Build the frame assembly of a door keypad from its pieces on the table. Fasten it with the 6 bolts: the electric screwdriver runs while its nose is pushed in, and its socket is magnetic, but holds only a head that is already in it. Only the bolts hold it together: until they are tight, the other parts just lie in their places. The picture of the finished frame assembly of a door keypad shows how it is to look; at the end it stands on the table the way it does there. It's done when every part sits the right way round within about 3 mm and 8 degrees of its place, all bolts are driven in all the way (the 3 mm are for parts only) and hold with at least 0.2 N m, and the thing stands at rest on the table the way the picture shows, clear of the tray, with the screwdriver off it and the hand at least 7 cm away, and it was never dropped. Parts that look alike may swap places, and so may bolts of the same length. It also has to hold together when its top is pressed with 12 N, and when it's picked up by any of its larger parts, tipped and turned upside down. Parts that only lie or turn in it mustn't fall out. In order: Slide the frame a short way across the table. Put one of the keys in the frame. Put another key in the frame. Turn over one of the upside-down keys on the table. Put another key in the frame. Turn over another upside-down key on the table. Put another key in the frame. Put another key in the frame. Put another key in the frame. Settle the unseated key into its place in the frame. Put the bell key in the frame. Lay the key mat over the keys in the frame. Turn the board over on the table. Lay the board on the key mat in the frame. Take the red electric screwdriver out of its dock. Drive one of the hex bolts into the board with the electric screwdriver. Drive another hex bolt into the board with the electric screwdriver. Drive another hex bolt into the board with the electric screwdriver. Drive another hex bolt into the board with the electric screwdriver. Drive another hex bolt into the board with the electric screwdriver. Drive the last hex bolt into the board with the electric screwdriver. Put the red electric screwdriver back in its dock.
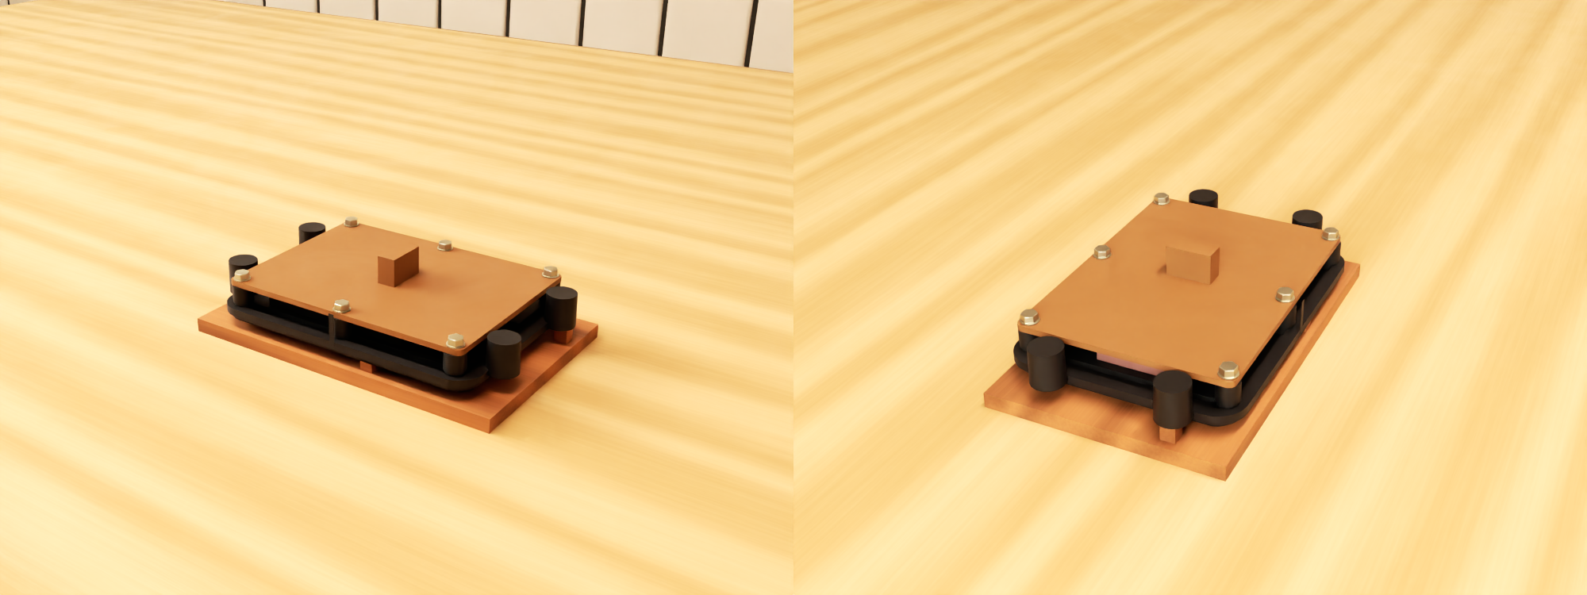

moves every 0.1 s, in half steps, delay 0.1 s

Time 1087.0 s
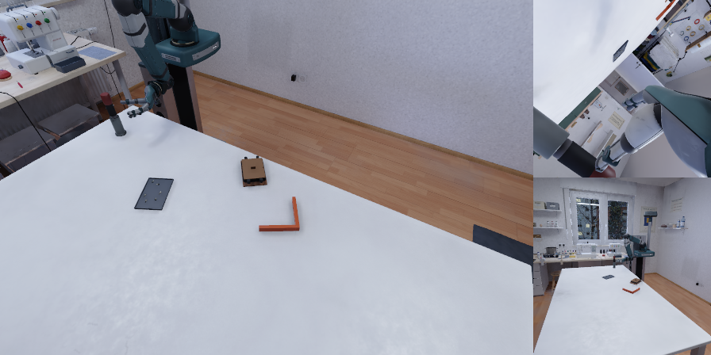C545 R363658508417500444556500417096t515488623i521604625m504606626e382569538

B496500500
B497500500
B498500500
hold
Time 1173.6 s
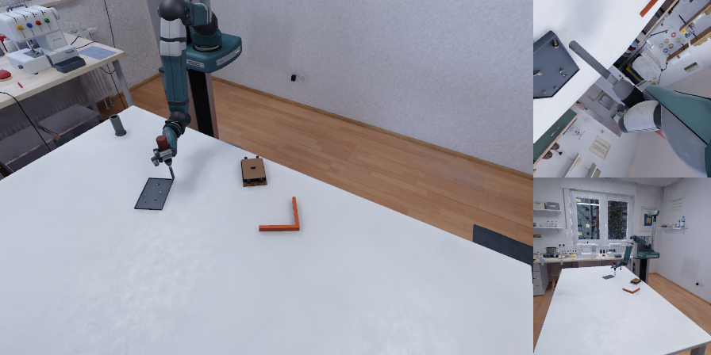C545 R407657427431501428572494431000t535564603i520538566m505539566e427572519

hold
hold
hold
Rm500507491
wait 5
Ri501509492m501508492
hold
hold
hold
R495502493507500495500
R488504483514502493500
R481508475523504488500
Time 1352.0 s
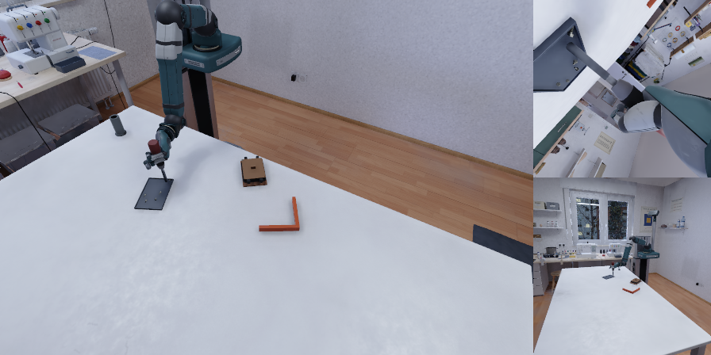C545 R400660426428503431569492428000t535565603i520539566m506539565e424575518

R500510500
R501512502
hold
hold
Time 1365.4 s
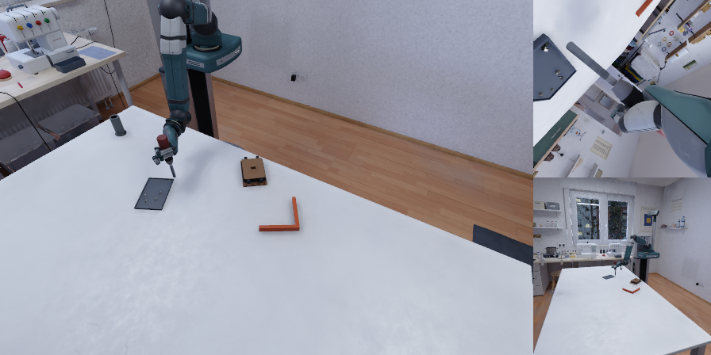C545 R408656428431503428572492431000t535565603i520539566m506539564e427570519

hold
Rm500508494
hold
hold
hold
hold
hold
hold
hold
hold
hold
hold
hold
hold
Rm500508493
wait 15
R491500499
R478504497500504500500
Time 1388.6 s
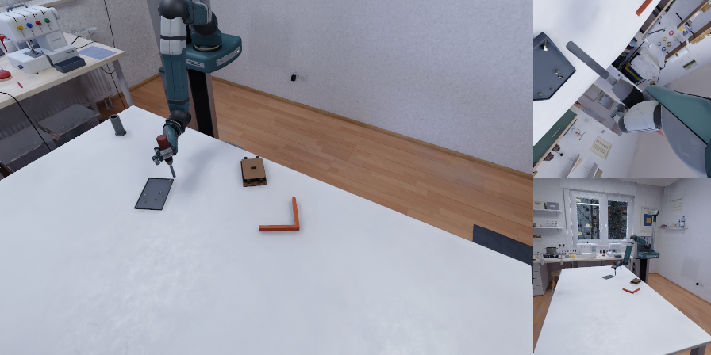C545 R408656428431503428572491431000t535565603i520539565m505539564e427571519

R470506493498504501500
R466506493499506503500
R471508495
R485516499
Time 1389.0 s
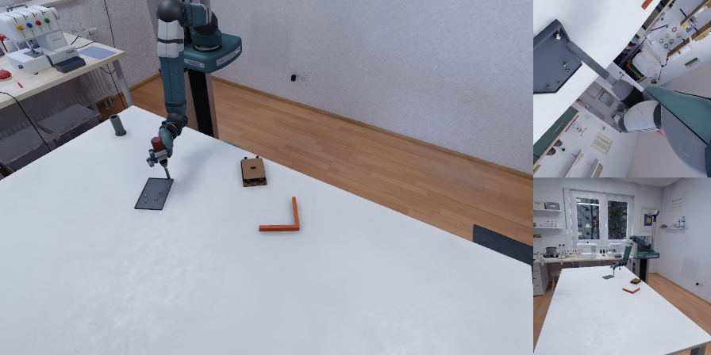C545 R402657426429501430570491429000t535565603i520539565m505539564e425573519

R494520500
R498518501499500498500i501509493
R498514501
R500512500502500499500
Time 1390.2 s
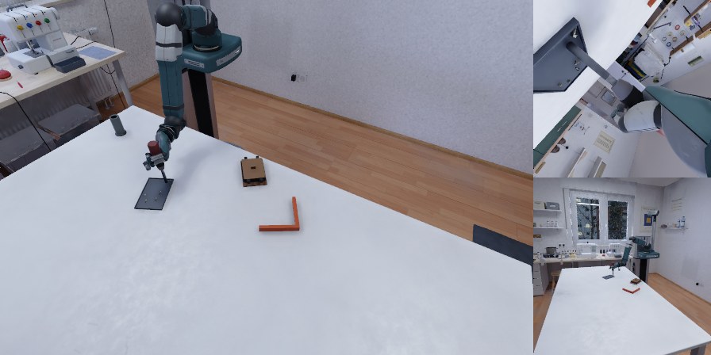C545 R400659426428503431569491428000t535565603i520539566m505540564e423575518

R481506483519504481500
R476512481524506477500
R474514481525506474500
R475520483525508474500
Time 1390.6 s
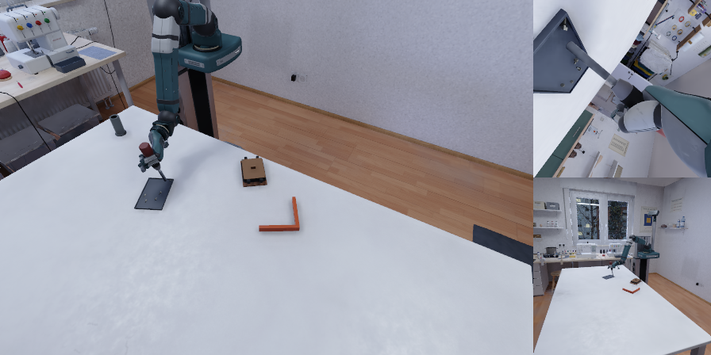C545 R396661422427520434566492425000t535565603i520539566m505540564e422571520

R476522485525508474500
R478522486525510474500
R479524488525510474500
R480526490525512474500
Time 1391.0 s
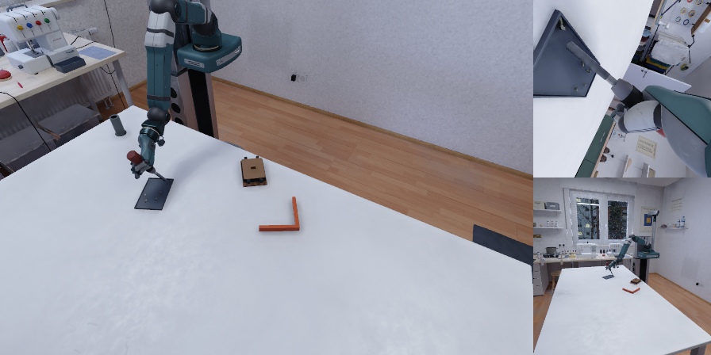C545 R390667419429544445559495420000t535565603i520539566m505540564e419570521

R479528495525512474500
R482528498525514474500
R485528499523514475500
R485528499524514477500
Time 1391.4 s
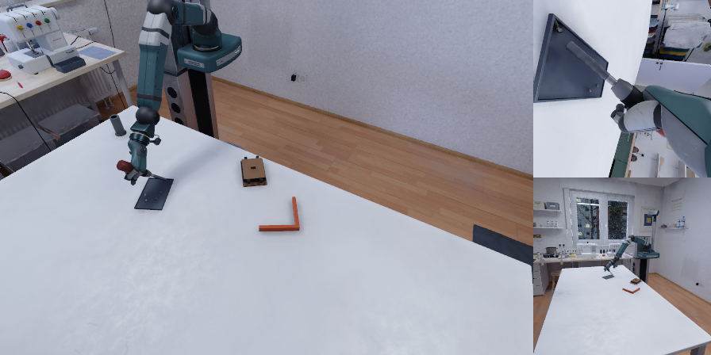C545 R385674419435566462551500414000t535565603i520539566m505540564e417572521

R486526503522514478500
R489522506517512481500i502509492
R498518505512508487500
R506516506508504493500
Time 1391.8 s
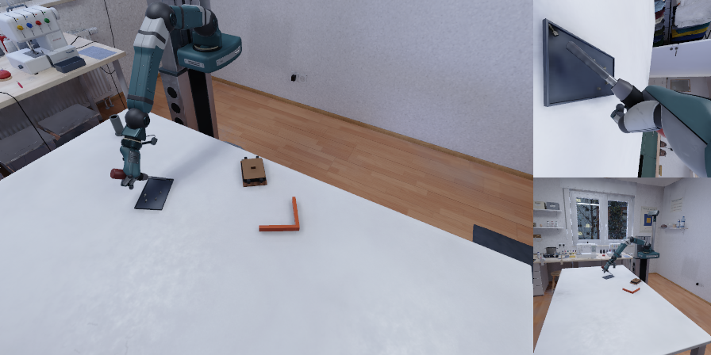C545 R381681420443580479542506409000t535565603i520539566m505540564e415577520

R510512505502502495500
hold
hold
hold
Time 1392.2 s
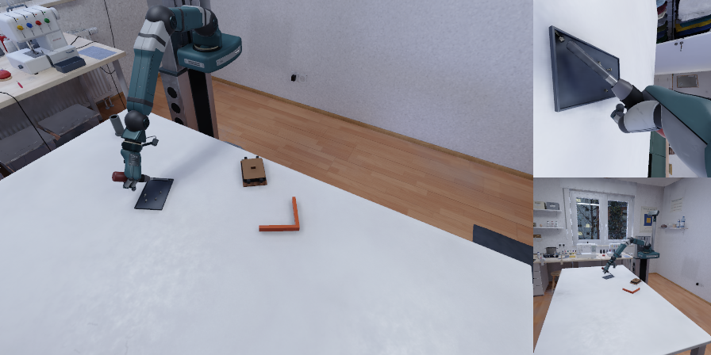C545 R382684421446582483540508409000t535565603i521539566m505539564e414579519

Ri501509492
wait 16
Ri501509491
hold
hold
hold
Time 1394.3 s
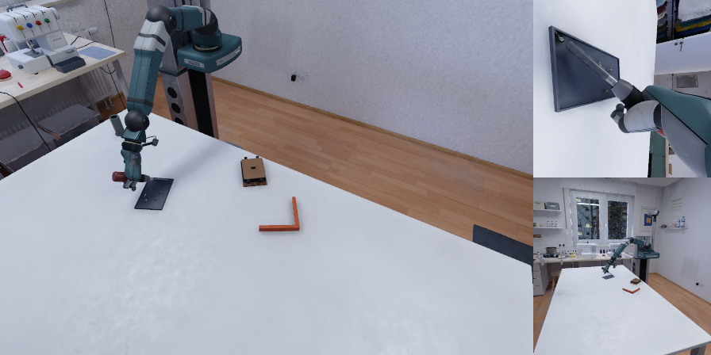C545 R382684421446582483540508409000t535565603i520539566m505540564e415579519

hold
hold
hold
hold
Ri501509492
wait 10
Ri502509492
hold
hold
hold
R504500499502498499500
R509502495507494502500
R513502494507492502500i501509492
R511502496504496501500
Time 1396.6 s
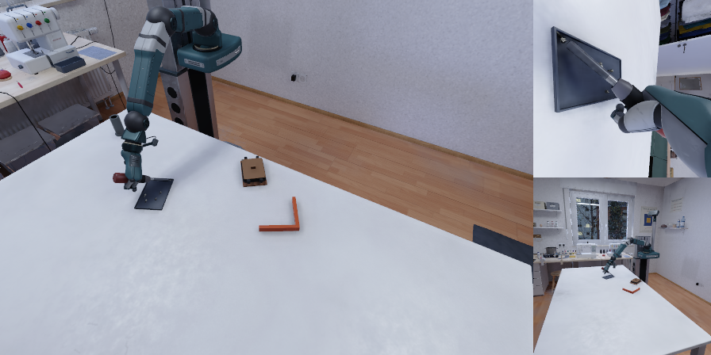C545 R383685420445582484543511410000t535565603i521539566m505539564e415580519

R506500500
R505500502
R505500502
R505502502
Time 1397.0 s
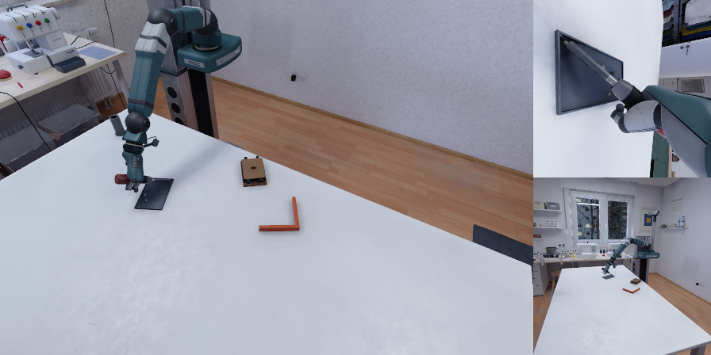C545 R384685420445582485543512411000t535565603i520539566m505540564e415580518

R503502503
R503502503
hold
hold
R506500498501496502500
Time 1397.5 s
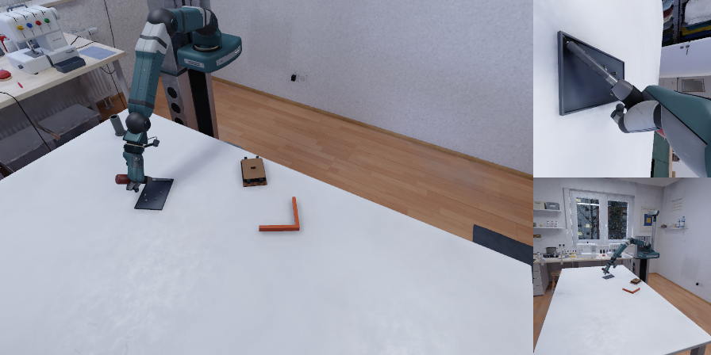C545 R384686421445582485543512411000t535565603i520539566m505540564e415580518

R510500492504492505500
R512498487506488506500
R514498487508488506500
R514500487506488506500
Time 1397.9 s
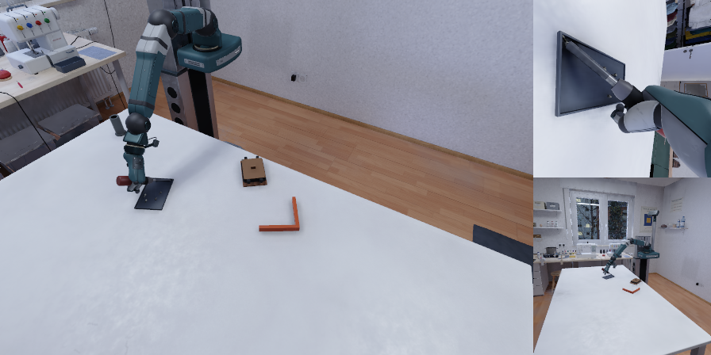C545 R385686419444581484547516413000t535565603i520539566m505540564e416582518

R514500487506486506500
R514498487506486506500
R515498488505488507500m500508494
R515498488505488507500
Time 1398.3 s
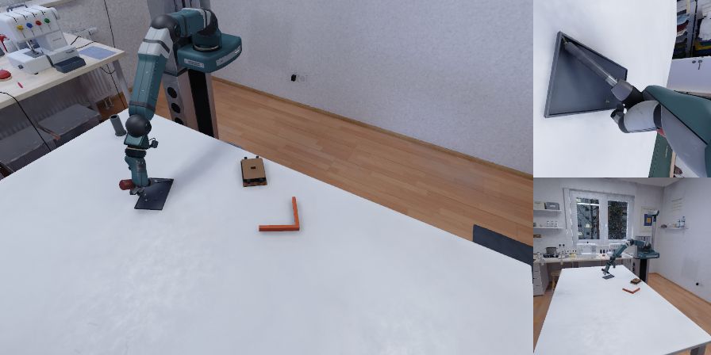C545 R388686416441579484554523419000t535565603i520539566m505540564e418585516

R515498488505488507500
R515498488505488507500
R516498490505488507500
R513498494502490506500
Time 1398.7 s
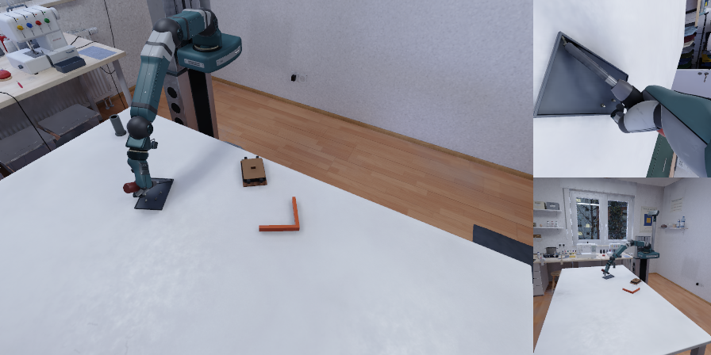C545 R391685413439577481560529426000t535565603i520539566m505540565e419588516

hold
R503500501
R503498501
R503496501
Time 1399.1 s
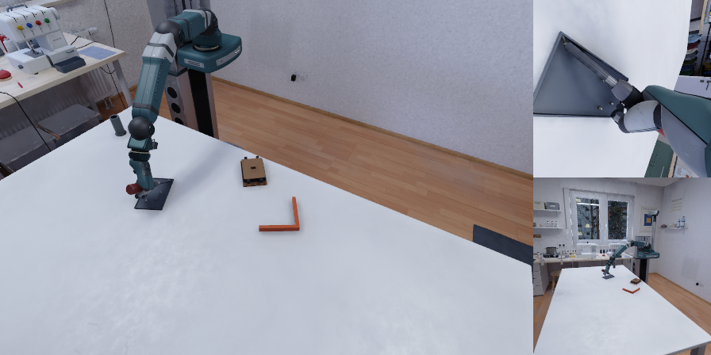C545 R392685411438575479563532429000t535565603i520539566m505540565e420589515

R503494501500500500500m501508493
hold
R503496503
R503496501
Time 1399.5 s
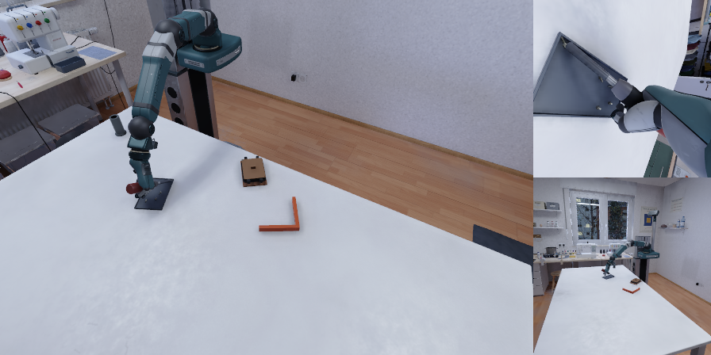C545 R392684411438575478563532429000t535565603i520539566m506540564e420588515

R500496500
R499496498
R499494496
R501492496
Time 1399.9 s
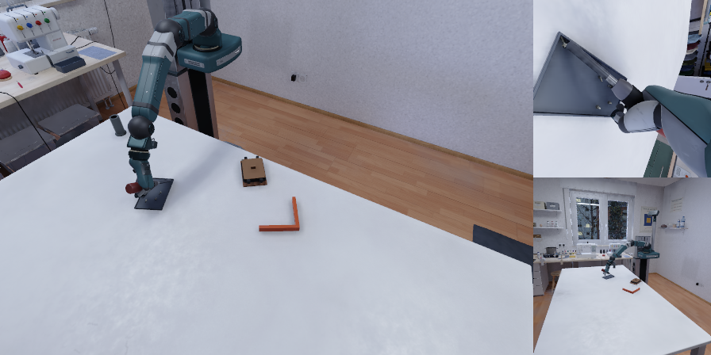C545 R392684411438575478563532429000t535565603i520539566m506540564e420588515

R500490494
R500486494497500499500m500508494
R503480497494500500500
R509472501489496504500
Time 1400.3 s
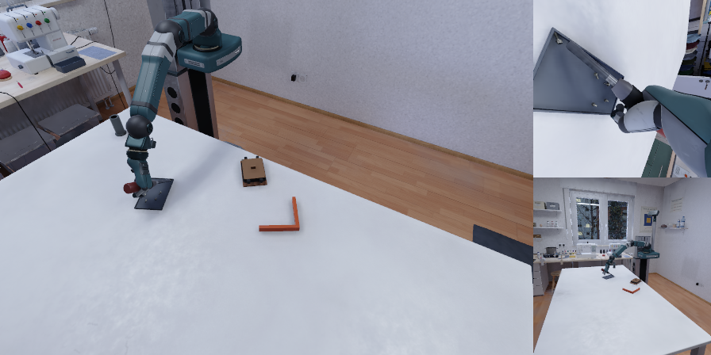C545 R391682410437575478563531429000t535565603i520539566m506540564e420589515

R516466503481494507500
R520466508474492509500
R522468514470492511500
R521468518470492512500
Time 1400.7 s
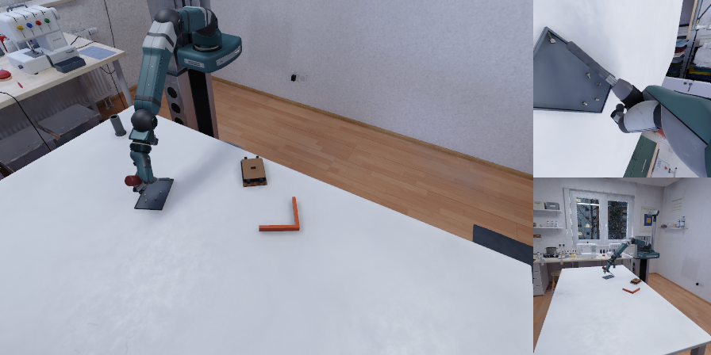C545 R394675410435568466564524427000t535565603i520539566m506540564e421579517

R521466518470492512500
R522468520469492513500
R523470524469492513500
R522470526469494513500
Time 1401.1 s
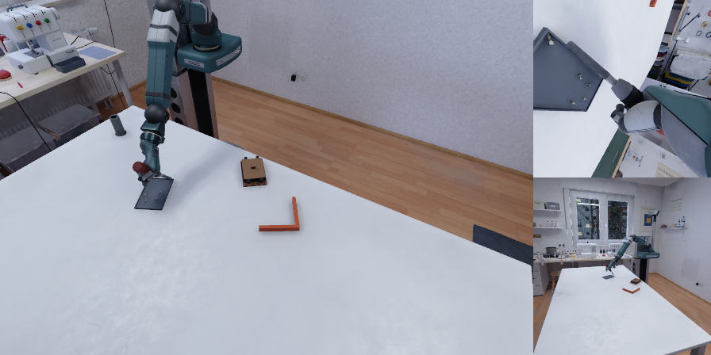C545 R398668413432551447567513427000t535565603i520539566m506540564e424570520

R520472527468494511500
R521474529469494513500
R521478531467494514500
R522480533469496513500
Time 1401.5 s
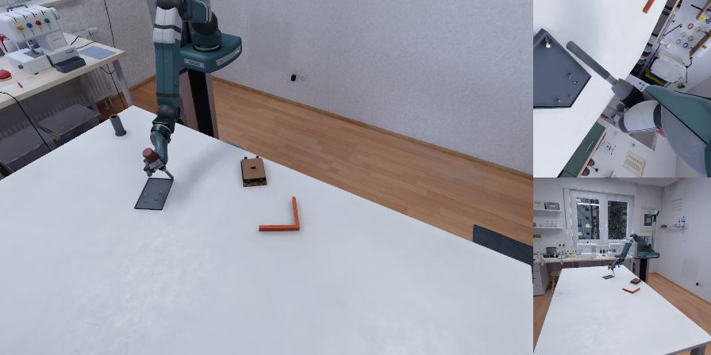C545 R403661419431530434569503428000t535565603i520539566m506540564e426567521

R517484532470496512500
R514486527474498511500
R511490519479498507500
R507492514487498505500
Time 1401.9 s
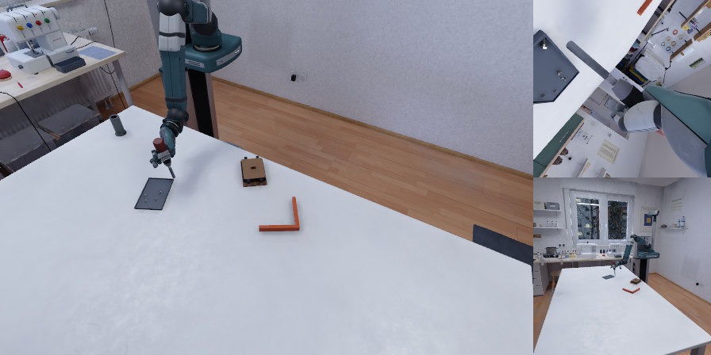C545 R407656425431508428571493430000t535565603i520539566m506540564e427570520

R503496508494500502500
hold
hold
hold
